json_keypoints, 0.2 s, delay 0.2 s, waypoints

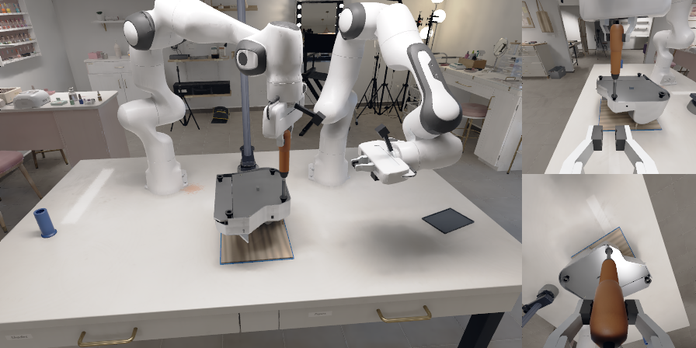R 481 91 371, 1 1 -100, 87 -50 0, 35. L 501 299 289, 0 -99 -11, -100 0 0, 14. Camera 1289 -27 695, -88 6 -47, 7 100 -2
{"right": {"points": [479.8, 89.7, 491.1, 457.3, 105.1, 371.1, 504.6, 77.7, 371.1]}, "left": {"points": [501.6, 417.9, 302.7, 484.6, 298.7, 289.2, 518.3, 298.6, 289.3]}}

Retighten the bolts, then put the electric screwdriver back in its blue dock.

{"right": {"points": [479.8, 89.9, 487.9, 461.2, 102.2, 367.9, 500.1, 79.8, 367.9]}, "left": {"points": [501.8, 418.1, 303.1, 484.6, 298.9, 289.3, 518.2, 298.8, 289.2]}}
